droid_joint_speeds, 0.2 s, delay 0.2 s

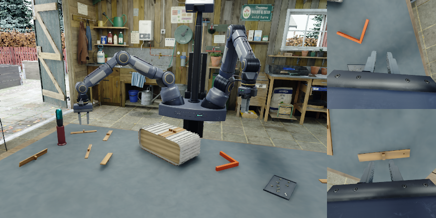R joints 48 49 -8 59 -7 56 -80, 404 -650 68, 0 1 -100, 51 -86 -1, 34. L joints -31 26 -49 97 0 60 44, 452 298 254, 0 0 -100, -85 53 0, 24. Torso joints 532. Base. Camera 1640 137 567, -94 -21 -28, -22 97 3

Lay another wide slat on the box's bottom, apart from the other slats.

[0.00, 0.01, 0.00, 0.00, 0.00, -0.01, 0.00, 0.69, 0.00, 0.00, 0.00, 0.00, 0.00, 0.00, 0.00, 0.78, 0.000, 0.000, 0.000, 0.00]
